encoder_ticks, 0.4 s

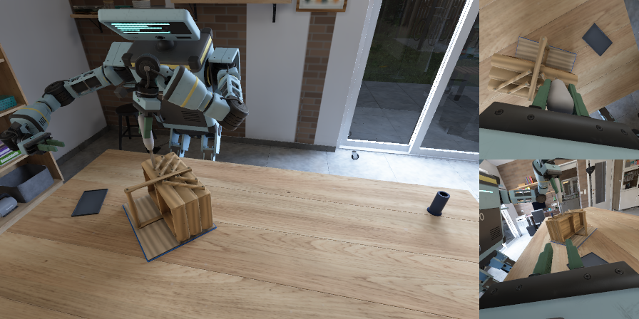R joints 77 63 -68 71 -11 83 73, 498 -326 960, 1 100 -3, 100 -1 0, 26. L joints 102 22 -50 97 74 -113 24, 530 97 1082, 18 -16 -97, -65 -76 1, 33. Torso joints 426. Base. Camera 1211 565 1468, -82 -18 -54, -21 98 0
2921,2769,1273,2857,1923,2994,2880,26,3204,2294,1483,3157,2886,761,2325,33,426,0,0,2048

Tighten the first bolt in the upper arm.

2919,2768,1273,2856,1924,2994,2877,26,3234,2303,1462,3151,2916,772,2333,0,427,0,0,2048
